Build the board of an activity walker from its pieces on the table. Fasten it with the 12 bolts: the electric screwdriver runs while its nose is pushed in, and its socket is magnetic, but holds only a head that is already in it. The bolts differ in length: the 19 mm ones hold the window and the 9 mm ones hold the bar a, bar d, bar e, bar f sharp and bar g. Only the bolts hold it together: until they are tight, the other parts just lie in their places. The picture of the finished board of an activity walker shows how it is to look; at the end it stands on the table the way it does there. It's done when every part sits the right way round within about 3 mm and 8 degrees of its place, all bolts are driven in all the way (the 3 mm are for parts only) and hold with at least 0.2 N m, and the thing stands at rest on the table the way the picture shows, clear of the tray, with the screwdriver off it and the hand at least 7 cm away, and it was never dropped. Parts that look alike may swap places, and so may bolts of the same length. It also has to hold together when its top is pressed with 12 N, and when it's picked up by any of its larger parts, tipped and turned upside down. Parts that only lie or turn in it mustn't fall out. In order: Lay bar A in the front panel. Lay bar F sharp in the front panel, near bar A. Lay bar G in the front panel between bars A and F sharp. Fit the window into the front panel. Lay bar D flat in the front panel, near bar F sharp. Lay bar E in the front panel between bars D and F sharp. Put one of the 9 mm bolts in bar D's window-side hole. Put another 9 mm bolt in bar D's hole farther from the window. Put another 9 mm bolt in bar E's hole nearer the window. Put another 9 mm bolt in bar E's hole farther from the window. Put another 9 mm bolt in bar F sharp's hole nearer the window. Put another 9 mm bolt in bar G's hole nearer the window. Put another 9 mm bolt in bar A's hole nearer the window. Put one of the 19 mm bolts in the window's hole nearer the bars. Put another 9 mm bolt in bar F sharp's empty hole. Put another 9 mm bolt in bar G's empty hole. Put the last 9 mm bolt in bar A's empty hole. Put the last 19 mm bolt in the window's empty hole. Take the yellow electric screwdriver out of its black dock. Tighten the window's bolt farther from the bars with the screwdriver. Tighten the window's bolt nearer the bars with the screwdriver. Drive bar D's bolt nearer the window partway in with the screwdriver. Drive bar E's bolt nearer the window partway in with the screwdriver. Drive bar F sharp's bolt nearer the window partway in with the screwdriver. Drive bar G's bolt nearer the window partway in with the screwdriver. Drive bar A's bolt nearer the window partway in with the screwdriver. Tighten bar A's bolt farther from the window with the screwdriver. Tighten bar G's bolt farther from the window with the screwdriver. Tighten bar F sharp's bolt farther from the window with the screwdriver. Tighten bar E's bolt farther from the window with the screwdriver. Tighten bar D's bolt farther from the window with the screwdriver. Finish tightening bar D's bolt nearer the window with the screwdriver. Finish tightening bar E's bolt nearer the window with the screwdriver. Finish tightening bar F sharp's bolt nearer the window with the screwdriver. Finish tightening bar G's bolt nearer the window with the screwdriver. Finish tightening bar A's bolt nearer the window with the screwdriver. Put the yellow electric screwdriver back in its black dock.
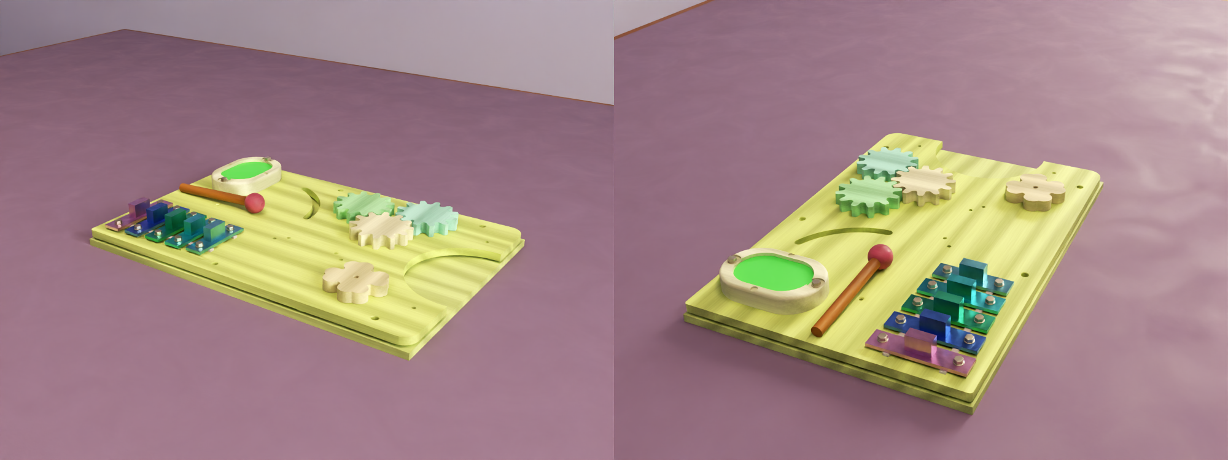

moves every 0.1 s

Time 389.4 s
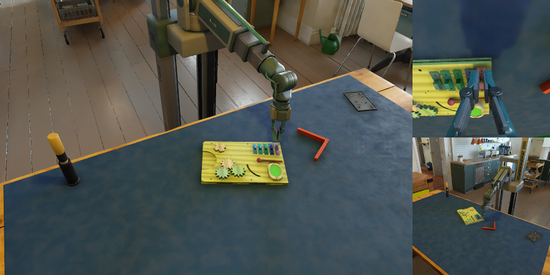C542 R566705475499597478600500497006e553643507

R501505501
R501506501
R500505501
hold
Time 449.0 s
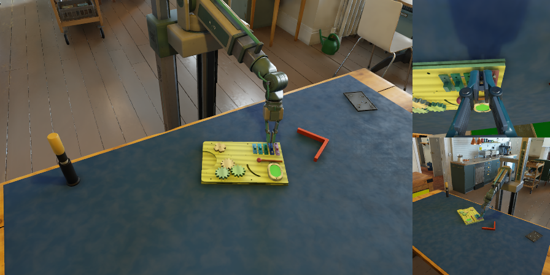C542 R560707475500594465600499497006e547646515

R500503500
hold
R500501500
hold
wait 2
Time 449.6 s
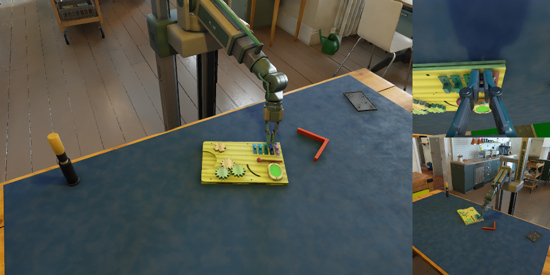C542 R560708475500594465600499497006e547647515

hold
hold
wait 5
R500501500
hold
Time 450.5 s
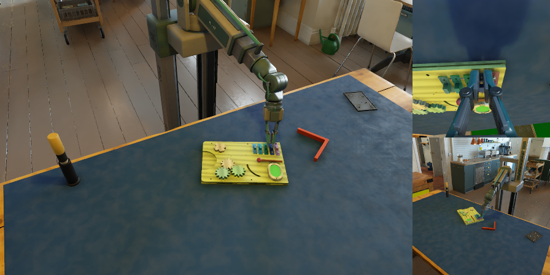C542 R560708475500594465600499497006e547647515

hold
hold
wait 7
R500500500500500500503
hold
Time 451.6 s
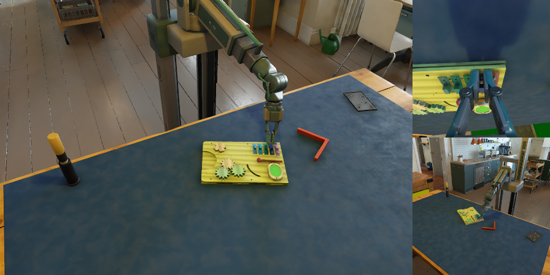C542 R560708475500594465600499497006e547647515

hold
hold
hold
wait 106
R500498500
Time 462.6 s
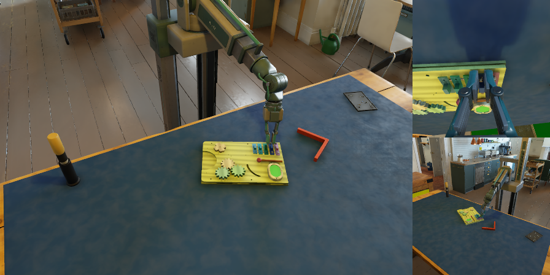C542 R560708475500594465600499497009e547647515

R501494500500499500500
R502487501501498500500
R507483503501494500500
R514482507503487500500
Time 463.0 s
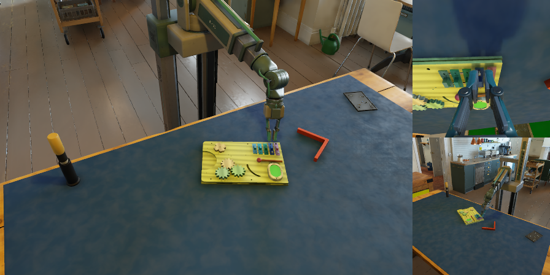C542 R562704475501594465600499501009e548644515

R524484511504479501500
R534489517506470501500
R541494521507463502500
R545498523507458503500
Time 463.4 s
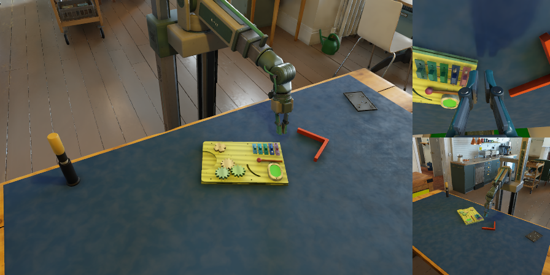C542 R573701481510596474594500535009e552640515

R547500523507456504503
R548502523507455505503
R548503523507454505503
R548503523506454506496
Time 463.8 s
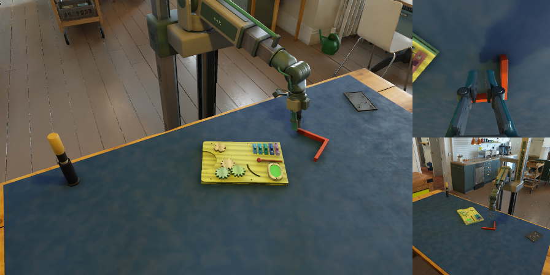C542 R587701488514598487568500573012e564639514

R548502524505454507496
R548502524504455508500
R548502524503455508504
R548502523502455508500
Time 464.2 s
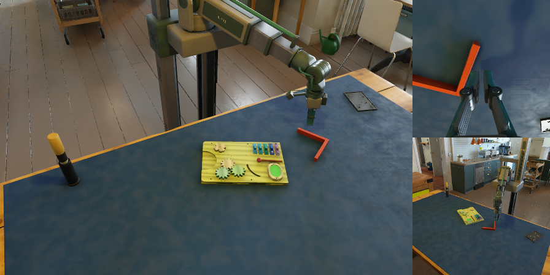C542 R606702497508600499514500599006e581640514

R548501523500455508500
R547501522499455509500
R547500522498455508500
R547501522497454508500
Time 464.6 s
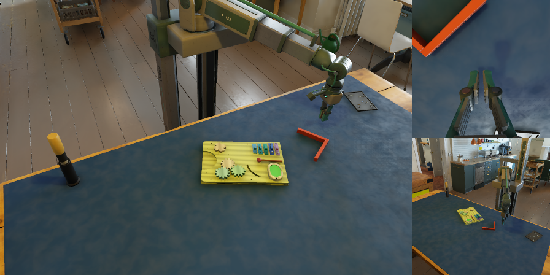C542 R622702504498600500462500592006e601640518

R548501523496454507500
R548502524495455507500
R549502524494455506504
R549502523493455505504
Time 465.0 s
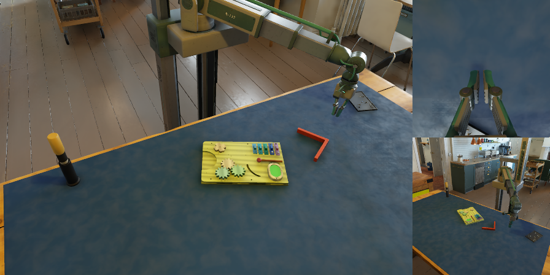C542 R639703512492599490420499560006e620641528

R550502522492455504504
R550501522492455503497
R549501522492455501500
R549501521492455500500
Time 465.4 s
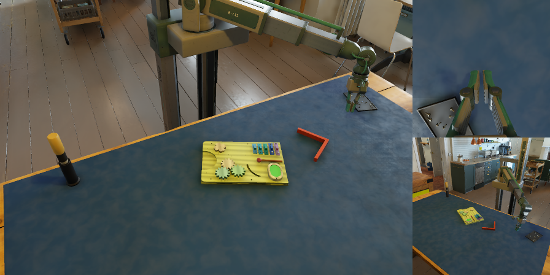C542 R656703519497597478401499511005e634643540

R549502521491455499500
R549503521491455498500
R549503522492455497500
R549502522492455496500
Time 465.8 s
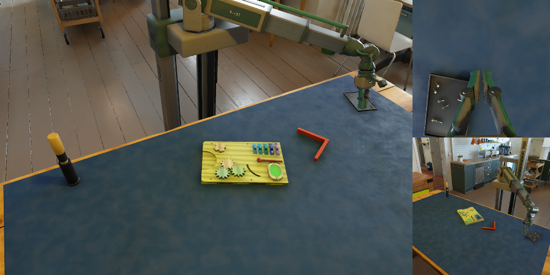C542 R672704527513595471409500459005e641645550

R548502522493456495504
R543503520494460495505
R537505517496466495505
R528507513497474496500
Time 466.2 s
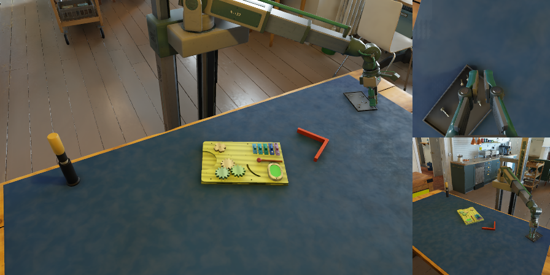C542 R685705532529592473433499425009e646647554

R520508509498482497500
R510508505499490498497
R504506502
hold
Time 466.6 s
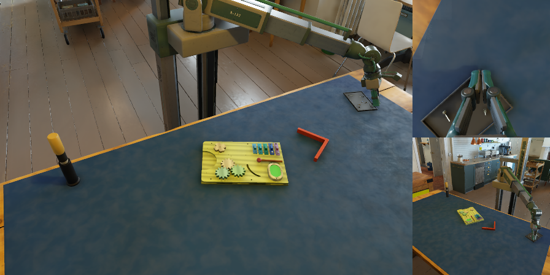C542 R691708535535591477446499416002e647650555

hold
hold
R500500500
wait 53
R500501500
R500503499
R500506499
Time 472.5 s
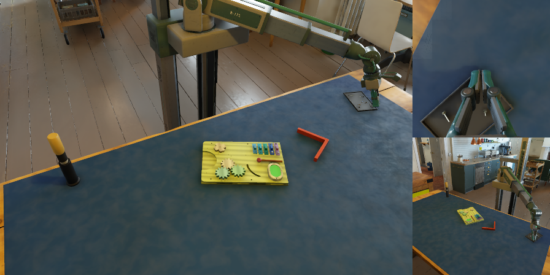C542 R691709535536591477446500416003e647651554

R500508499
R499508499
R497505500
R495503501
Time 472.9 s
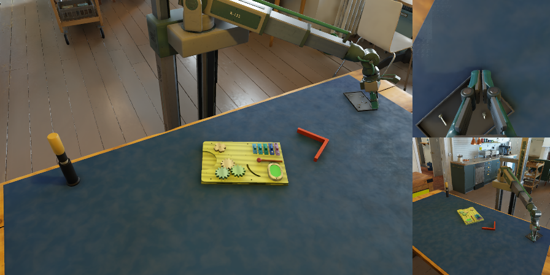C542 R690711534536591477446500416003e647653554

R494501501
R494501502
R494501501
R493500502
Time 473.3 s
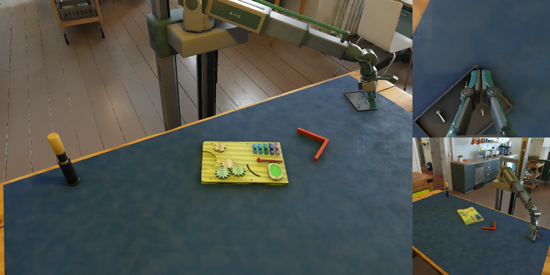C542 R688711535536591477446500416003e645653555

R493500501
R493500502
R493500501
R493500501
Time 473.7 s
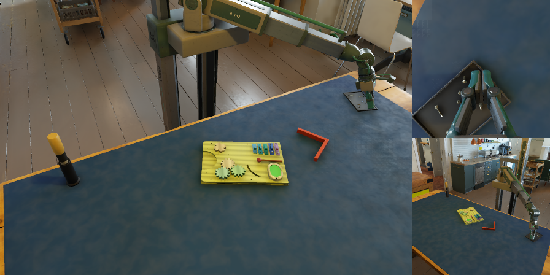C542 R686711536536591477446500416003e643653555

R494498501
R496496501500500499500
R499494501498500497500
R500494502496500493506
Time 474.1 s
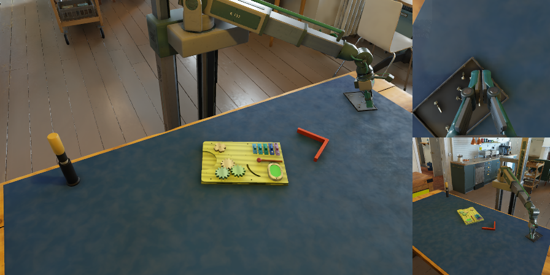C542 R684710536537590476446500416003e641652556

R500497503493500488500
R498499504490500484509
R497501504488500482500
R497500505488500481505
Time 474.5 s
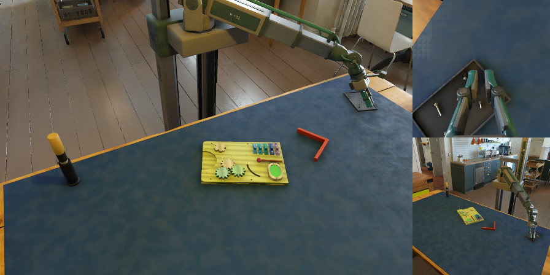C542 R684709537552578466446499416015e633656561

R497501505488500480500
R498501506488500480504
R497501505488500480500
R497501506489500482500
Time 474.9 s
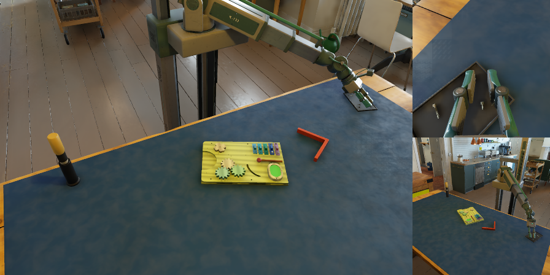C542 R683710538568559456446500416020e623666568

R498500505491499485500
R499500504493499490500
R500500502496500494500
R500500501499500497505
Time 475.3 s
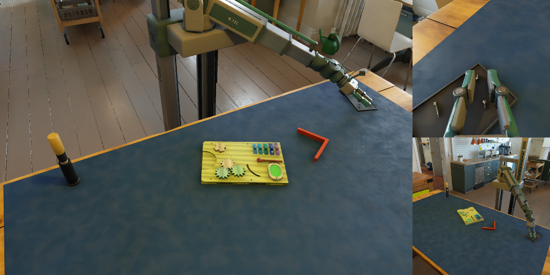C542 R683710540574547453446500416020e618672571

R500500500500500499500
hold
R500500499500500500496
hold
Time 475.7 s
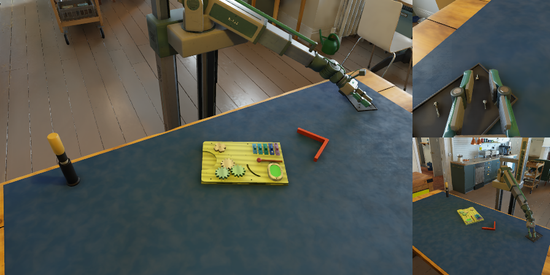C542 R683710540575547453447500416023e618673571

hold
hold
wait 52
R500500500500500500503
R500500500501500502503
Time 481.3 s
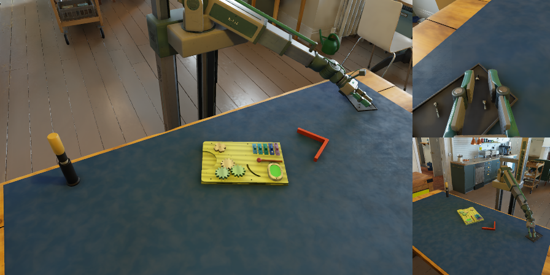C542 R683710540575547453446500416022e618673571

R502500499503500505493
R504500498506500510500
R506500496508500514486
R508500497511499518500
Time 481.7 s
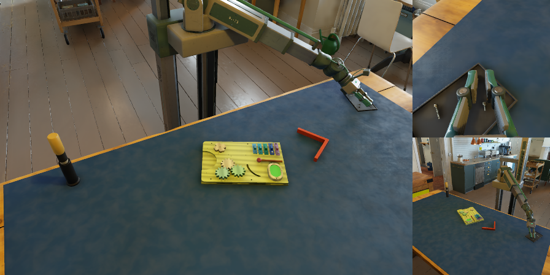C542 R684710539570556455446500416011e622668569

R508500497512499519500
R509500498513498520497
R508499498512498520495
R508499498512499520500
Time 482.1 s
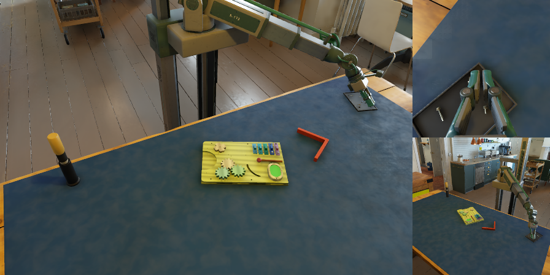C542 R686710538555576465447500415002e632659563

R508499497512499520495
R507500497511499517500
R506503498509499514500
R503504499505499509500
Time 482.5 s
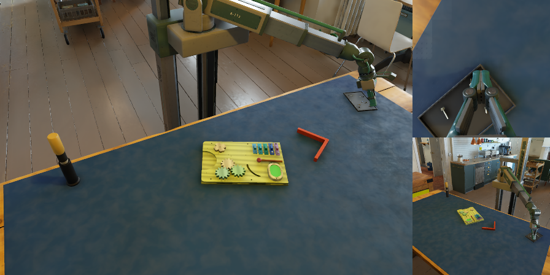C542 R689710537539589477448500414000e644653556

R501505500
R499504500501500502500
hold
R497501501
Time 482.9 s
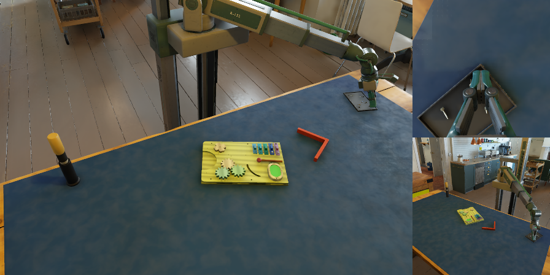C542 R689711537535591479449500414000e646653555

R496500502
R495500503
R495500503
R495500503
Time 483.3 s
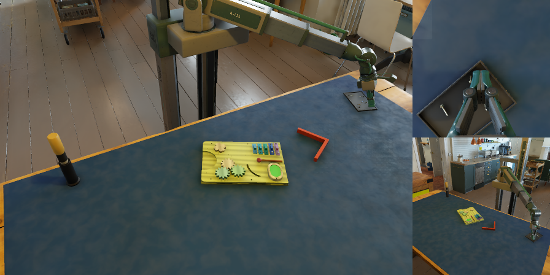C542 R687711538535591479449500414000e645653556

R495500503
R496499503
R497497502500500500514
R498495501499500498506
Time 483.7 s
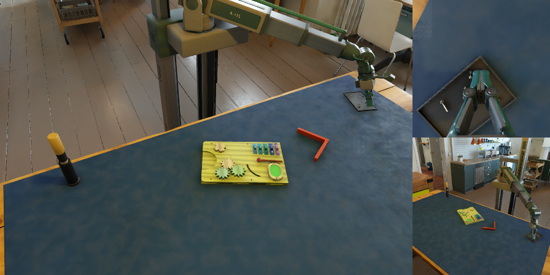C542 R686711539535591479449500414000e643653557

R499494501497500495509
R498495501494500491500
R498498502492500486510
R497500503490500483500
